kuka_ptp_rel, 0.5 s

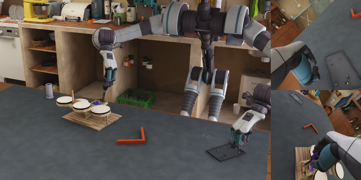R joints 49 69 -14 122 71 -72 -12, 619 -380 951, 9 -21 -97, 71 70 -8, 24, tips 22 37 153, 33 80 154, 9 83 153. L joints 72 59 -47 96 66 -56 3, 781 362 830, 0 0 -100, -91 42 0, 0, tips 24 -44 134, 27 -72 136, 9 -54 93. Torso joints 420. Base. Camera 2017 472 1547, -84 -41 -37, -44 90 0

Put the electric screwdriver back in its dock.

R: PTP_REL {A1 0.38, A2 -0.18, A3 -0.90, A4 1.50, A5 -2.72, A6 -0.62, A7 1.12}
R: GRIP(9.8)
